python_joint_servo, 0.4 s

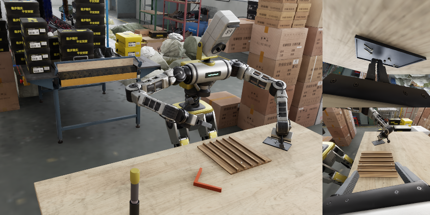R joints 36 80 -37 97 144 -77 84, 390 -282 242, 2 89 -46, 98 8 20, 100. L joints 76 28 -108 69 75 -104 -16, 441 308 24, -34 58 -74, -87 -50 0, 6. Torso joints 389. Base. Camera 1439 -1162 897, -78 48 -39, 50 86 5
right.servo_j([0.628, 1.389, -0.648, 1.688, 2.507, -1.352, 1.468])
right.gripper.move(0.100)
left.servo_j([1.326, 0.497, -1.878, 1.200, 1.310, -1.808, -0.272])
left.gripper.move(0.006)
torso.move(0.389)
base.move(0.000, 0.000, 0.000)

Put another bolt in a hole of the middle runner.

left.servo_j([1.409, 0.552, -1.803, 1.363, 1.387, -1.779, -0.249])
left.gripper.move(0.000)
